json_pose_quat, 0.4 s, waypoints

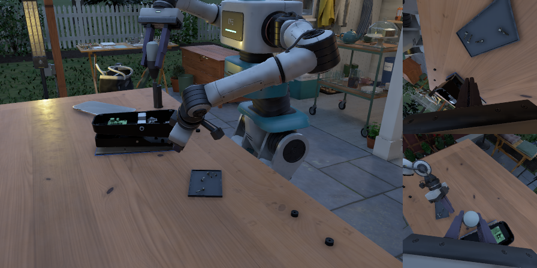R 478 187 1090, 32 38 -87, 76 -65 0, 37. L 430 296 855, 2 -66 -75, 63 59 -51, 3. Base. Camera 646 1205 1282, -28 -88 -38, -95 30 0
{"right": {"position": [0.478, 0.187, 1.090], "rotation": [0.110, -0.877, -0.406, -0.233], "gripper": 0.037}, "left": {"position": [0.430, 0.296, 0.855], "rotation": [0.129, 0.309, 0.882, -0.332], "gripper": 0.003}, "base": [0.000, 0.000, 0.000]}

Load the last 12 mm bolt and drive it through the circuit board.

{"right": {"position": [0.478, 0.186, 1.092], "rotation": [0.109, -0.876, -0.408, -0.235], "gripper": 0.027}, "left": {"position": [0.454, 0.247, 0.882], "rotation": [0.288, 0.432, 0.752, -0.407], "gripper": 0.000}}
